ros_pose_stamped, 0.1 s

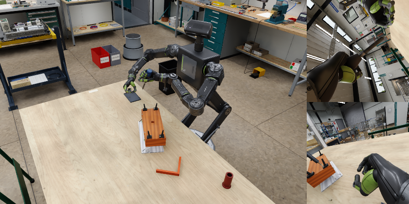R 477 -178 128, 3 84 -53, 99 6 15, 2, tips 17 35 107, 18 59 108, 6 44 74, -10 40 65, -21 39 59. L 488 -41 314, 100 4 -2, -5 98 -21, 0, tips 16 -43 124, 17 -53 123, 6 -42 78, -10 -38 75, -23 -37 72. Base. Camera 1194 1204 1103, -45 -69 -56, -84 54 2
right_pose: {position: {x: 0.4772, y: -0.1785, z: 0.1282}, orientation: {x: -0.573, y: -0.663, z: -0.376, w: 0.302}}
right_gripper: {position: 0.0018}
right_thumb: {thumb_x: 0.0172, thumb_y: 0.0346, thumb_z: 0.1066}
right_index: {index_x: 0.0182, index_y: 0.0590, index_z: 0.1081}
right_middle: {middle_x: 0.0064, middle_y: 0.0438, middle_z: 0.0742}
right_ring: {ring_x: -0.0098, ring_y: 0.0401, ring_z: 0.0653}
right_little: {little_x: -0.0214, little_y: 0.0392, little_z: 0.0593}
left_pose: {position: {x: 0.4881, y: -0.0414, z: 0.3139}, orientation: {x: -0.090, y: 0.707, z: -0.058, w: 0.699}}
left_gripper: {position: 0.0000}
left_thumb: {thumb_x: 0.0157, thumb_y: -0.0428, thumb_z: 0.1240}
left_index: {index_x: 0.0169, index_y: -0.0525, index_z: 0.1231}
left_middle: {middle_x: 0.0059, middle_y: -0.0424, middle_z: 0.0781}
left_ring: {ring_x: -0.0096, ring_y: -0.0385, ring_z: 0.0746}
left_little: {little_x: -0.0226, little_y: -0.0365, little_z: 0.0720}
base: {forward: 0.0000, left: 0.0000, turn_left: 0.000}

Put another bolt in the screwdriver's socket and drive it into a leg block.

right_pose: {position: {x: 0.4804, y: -0.1610, z: 0.1236}, orientation: {x: -0.589, y: -0.702, z: -0.311, w: 0.253}}
right_gripper: {position: 0.0019}
right_thumb: {thumb_x: 0.0173, thumb_y: 0.0346, thumb_z: 0.1066}
right_index: {index_x: 0.0180, index_y: 0.0591, index_z: 0.1081}
right_middle: {middle_x: 0.0063, middle_y: 0.0438, middle_z: 0.0744}
right_ring: {ring_x: -0.0098, ring_y: 0.0402, ring_z: 0.0654}
right_little: {little_x: -0.0213, little_y: 0.0395, little_z: 0.0589}
left_pose: {position: {x: 0.5114, y: -0.0148, z: 0.3309}, orientation: {x: -0.061, y: 0.728, z: -0.036, w: 0.682}}
left_thumb: {thumb_x: 0.0177, thumb_y: -0.0567, thumb_z: 0.1181}
left_index: {index_x: 0.0188, index_y: -0.0409, index_z: 0.1178}
left_middle: {middle_x: 0.0059, middle_y: -0.0433, middle_z: 0.0739}
left_ring: {ring_x: -0.0097, ring_y: -0.0405, ring_z: 0.0658}
left_little: {little_x: -0.0207, little_y: -0.0388, little_z: 0.0596}
base: {forward: -0.0001, left: 0.0001, turn_left: 0.000}
